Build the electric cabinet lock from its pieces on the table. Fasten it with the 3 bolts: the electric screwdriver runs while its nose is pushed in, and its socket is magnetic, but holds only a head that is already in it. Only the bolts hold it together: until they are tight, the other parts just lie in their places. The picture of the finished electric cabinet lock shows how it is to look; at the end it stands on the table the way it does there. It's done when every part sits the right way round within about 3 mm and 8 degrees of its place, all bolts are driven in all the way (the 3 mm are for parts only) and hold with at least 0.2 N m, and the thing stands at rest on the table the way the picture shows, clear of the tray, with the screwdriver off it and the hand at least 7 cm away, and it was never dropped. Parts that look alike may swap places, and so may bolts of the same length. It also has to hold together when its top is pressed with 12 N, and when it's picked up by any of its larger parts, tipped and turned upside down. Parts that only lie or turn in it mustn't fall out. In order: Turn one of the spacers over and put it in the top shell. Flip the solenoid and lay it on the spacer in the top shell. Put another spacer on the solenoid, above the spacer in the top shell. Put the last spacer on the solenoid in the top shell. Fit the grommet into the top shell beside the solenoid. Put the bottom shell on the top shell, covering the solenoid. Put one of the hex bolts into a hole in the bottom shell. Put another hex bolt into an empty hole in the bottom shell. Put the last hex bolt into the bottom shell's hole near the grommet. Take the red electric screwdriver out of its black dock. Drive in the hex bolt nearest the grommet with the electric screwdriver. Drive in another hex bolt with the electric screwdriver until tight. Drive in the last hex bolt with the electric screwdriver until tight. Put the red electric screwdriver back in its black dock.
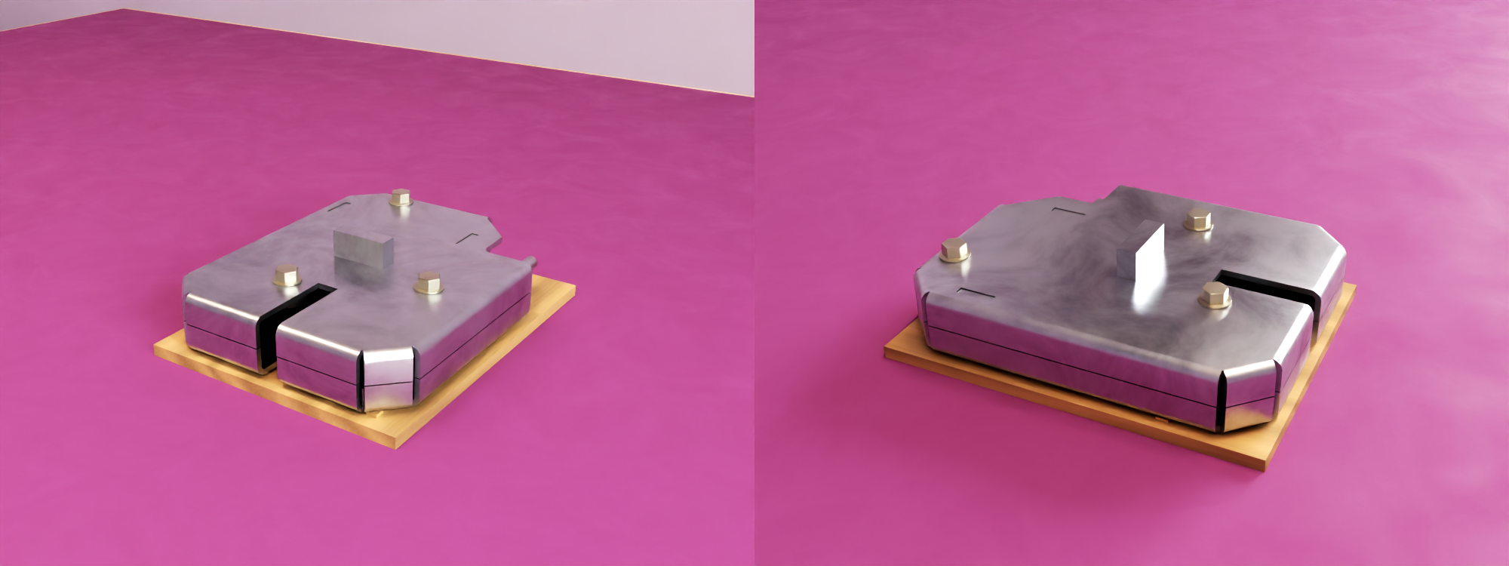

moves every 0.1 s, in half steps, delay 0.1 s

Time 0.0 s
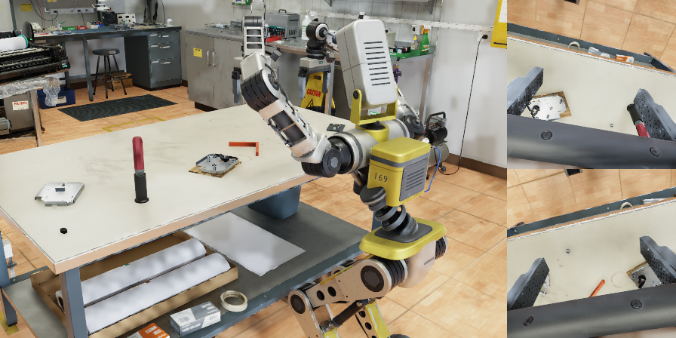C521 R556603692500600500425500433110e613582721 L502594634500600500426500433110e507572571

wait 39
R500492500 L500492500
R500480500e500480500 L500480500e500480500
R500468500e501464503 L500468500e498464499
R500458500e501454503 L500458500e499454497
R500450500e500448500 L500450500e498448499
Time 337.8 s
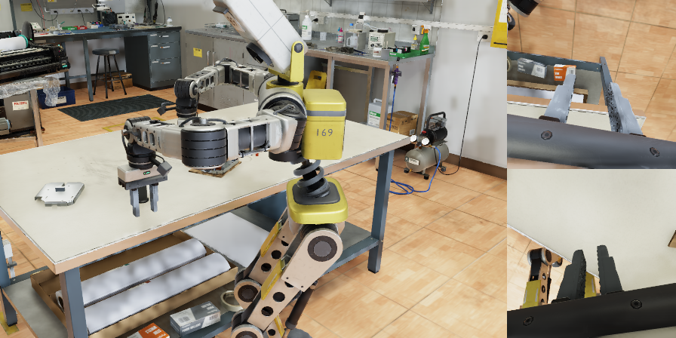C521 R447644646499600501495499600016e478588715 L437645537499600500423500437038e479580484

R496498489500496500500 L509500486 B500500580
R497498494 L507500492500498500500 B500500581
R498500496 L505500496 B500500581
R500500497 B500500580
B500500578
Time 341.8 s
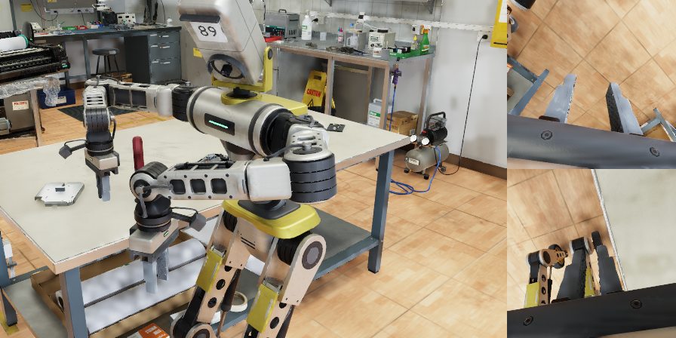C521 R404644558499600500440499580016e387588628 L457645462500600500470500404038e526579445

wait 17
E495500
E475500
E445500
E411500
E383500
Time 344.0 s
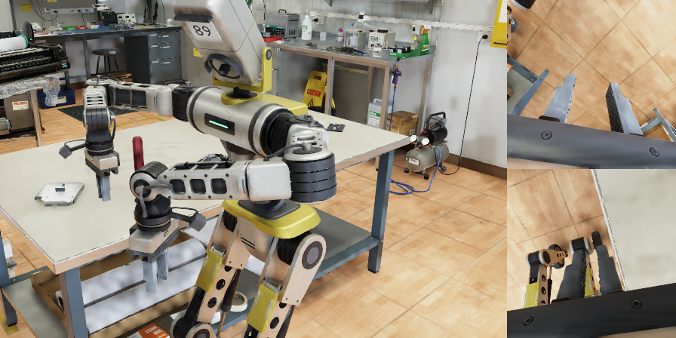C521 R404644558499600500440499580016e387588628 L457645462500600500470500404038e526579445

E364500
E356500
E361500
E378500
E406500
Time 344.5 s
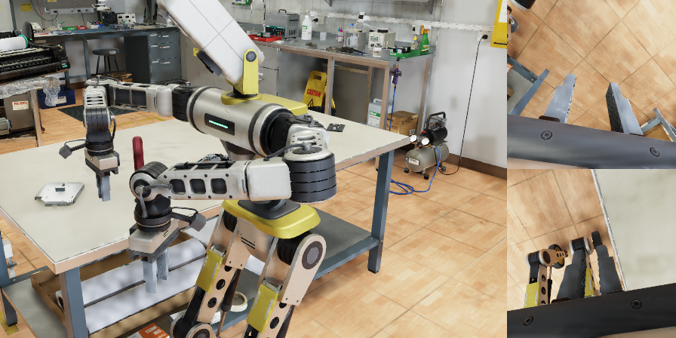C521 R404644558499600500440499580016e387588628 L457645462500600500470500404038e526579445

E441500
hold
hold
hold
hold
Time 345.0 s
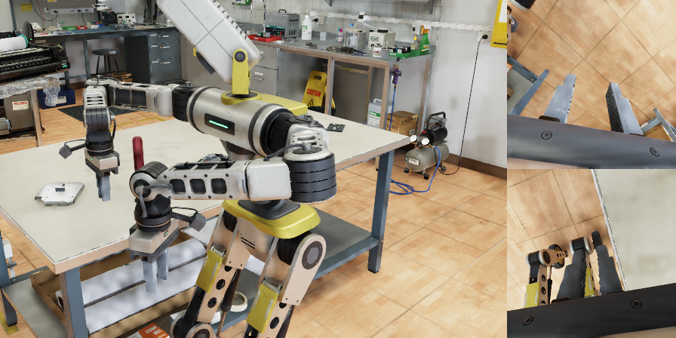C521 R404644558499600500440499580016e387588628 L457645462500600500470500404038e526579445

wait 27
R494502508500502500519
R481504527500504500500
R467506547500508500500
R456506565500512500500
R448506573500512500500
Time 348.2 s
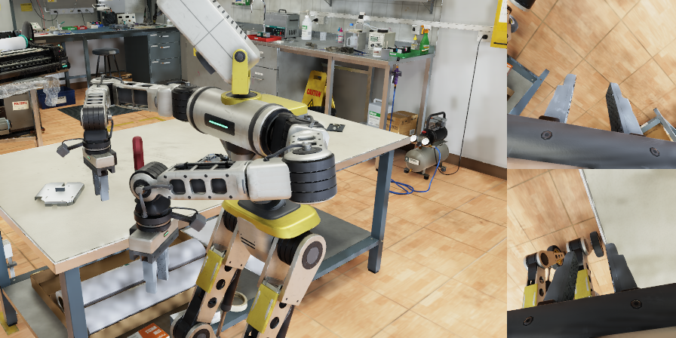C521 R399645566499600500444499583035e392589640 L457645462500600500470500404038e526579445

R446508575500512500500
R446510575500514500500
R446510573500514500500
R446510573502514500500
R446510577502514500500
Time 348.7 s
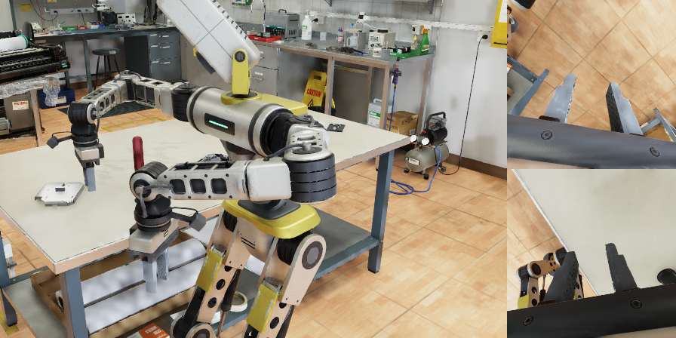C521 R384647586500600500455500589035e406589656 L457645462500600500470500404038e526579445

R446510577500514502500
R444510577500512502500
R444512575500512500500e527504519
R444512573500514500500
R444510573500514500500
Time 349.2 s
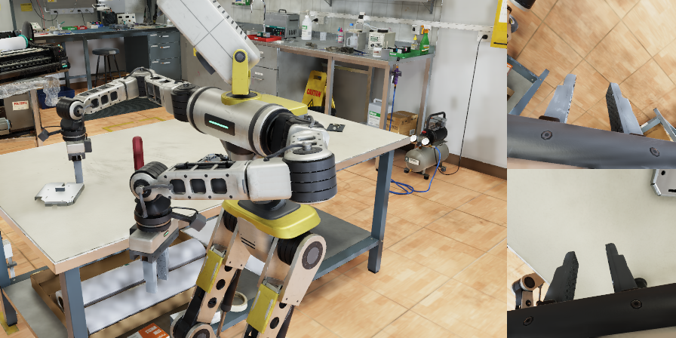C521 R371650605500600500465500594035e414588663 L457645462500600500470500404038e526579445

R444508575502514502500
R446510575502514502500
R448508571500512500500
R448508571500512500500
R444510573500514502500
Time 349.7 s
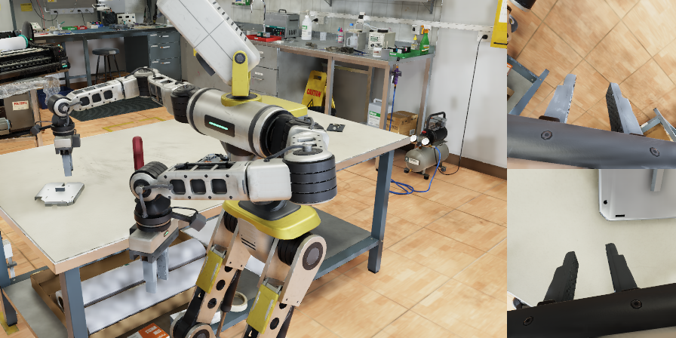C521 R356653626500600500478500597035e416588664 L457645462500600500470500404038e526580445

R444510575500514502500
R446508575502514500500
R454512565502512500500
R465522547500508500500
R479532531500504502500
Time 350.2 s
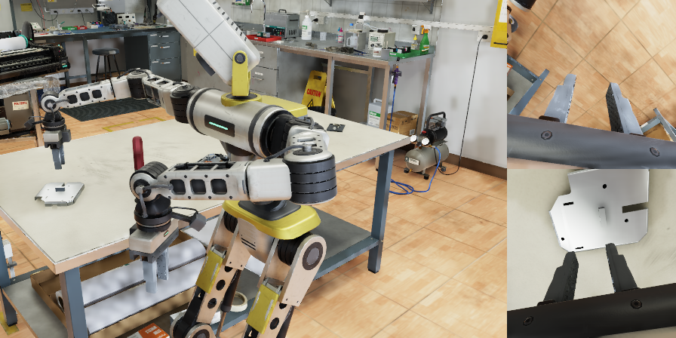C521 R342655646501600501490500600035e411589660 L457645462500600500470500404038e526580445

R488534512502502502500
R496526502
R500512500
hold
hold
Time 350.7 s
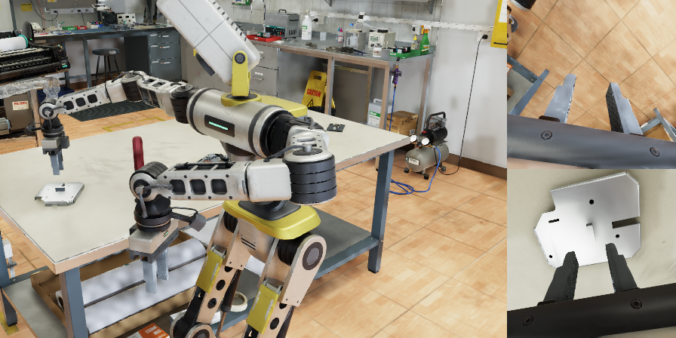C521 R339662650500600501492499600035e408590658 L457645462500600500470500404038e526580445

hold
hold
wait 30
R500506498500500500492
R498522498498502500500
R496536498
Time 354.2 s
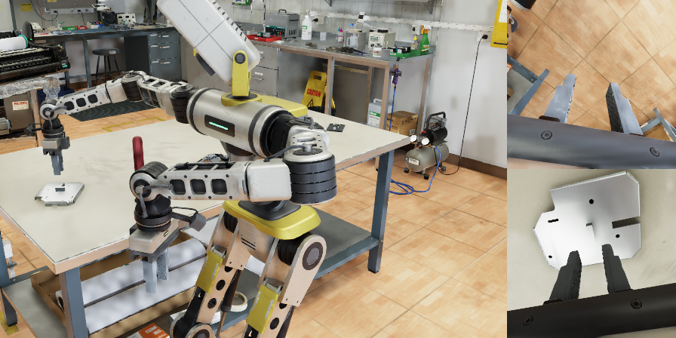C521 R339663649500600501492499600027e408590658 L457645462500600500470500404038e526580445

R496548498500502500500
R498554498500502500500
R498548500500502500500
R500536500
R500524500
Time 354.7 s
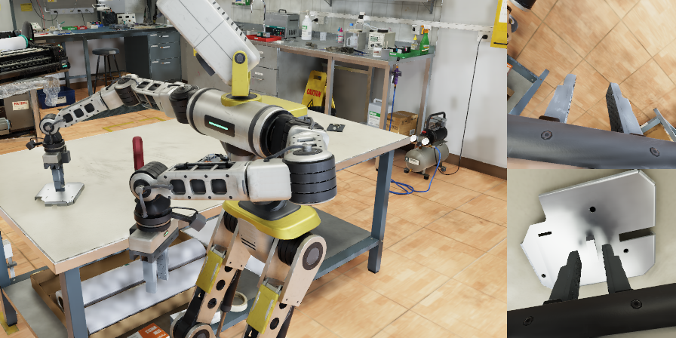C521 R338676649500600501494500600027e404592654 L457645462500600500470500404038e526580445

R500516498
hold
hold
R500500500500500500474
hold
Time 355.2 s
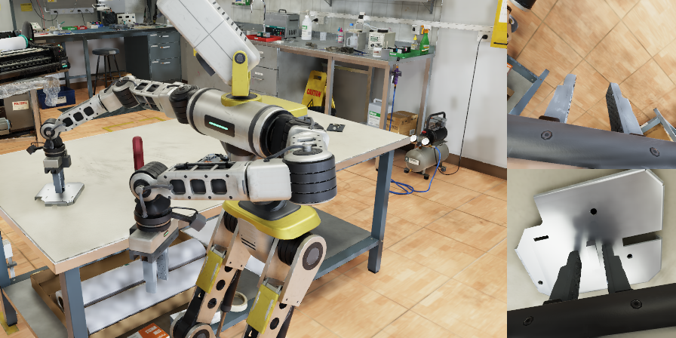C521 R338679649500600501494499600027e403593653 L457645462500600500470500404038e526580445

hold
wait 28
R500496496
R498482496
R498464496
R500444500
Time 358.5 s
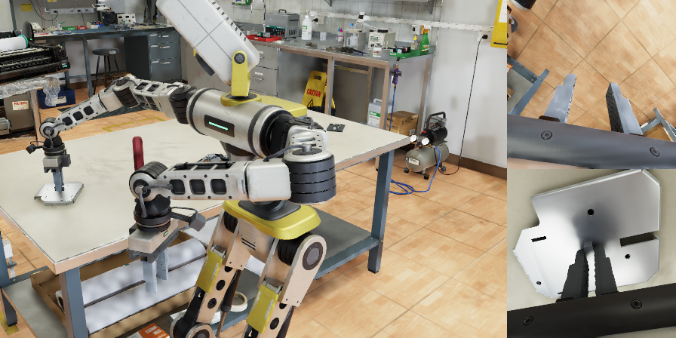C521 R338676649501600501494499600009e403592654 L456645462500600500470500404038e526580445

R502438500
R502438498
R502442498
R502450500
R500464500
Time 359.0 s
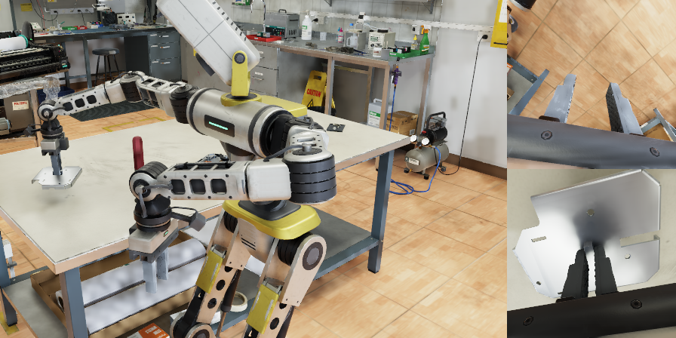C521 R338661649501600501494499600009e407589658 L456645462500600500470500404038e526580445

R500482500
hold
hold
R500496500
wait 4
R500496498 L502500500 B500500502
R498496492 L506500498500498500500 B500500508
